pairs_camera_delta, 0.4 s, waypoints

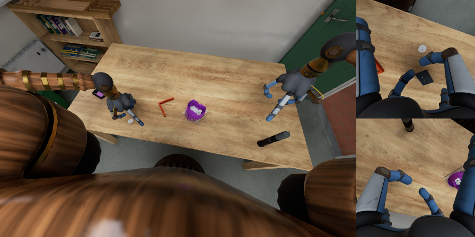R 506 -101 627, -1 43 90, -84 -49 23, 32, tips 0 -26 163, 146 0 158, 0 26 163, -146 0 158. L -329 -40 777, 1 43 90, -63 70 -33, 24, tips 0 26 163, 138 0 164, 0 -18 154, -140 0 162. Base. Camera 823, 0 -43 -90

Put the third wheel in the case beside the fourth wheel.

R: position x=+0 y=+0 z=+0 grip=+1 index index_x=-1 index_y=+0 index_z=+1 middle middle_x=+0 middle_y=+0 middle_z=+0 | L: position x=-33 y=+4 z=-2 rotation rx=+0.0 ry=+1.9 rz=+4.6 grip=+18 thumb thumb_x=+0 thumb_y=+5 thumb_z=-1 index index_x=+8 index_y=+0 index_z=-6 middle middle_x=+0 middle_y=-13 middle_z=+8 ring ring_x=-6 ring_y=+0 ring_z=-5 | base forward=+0 left=+0 turn_left=+0.0
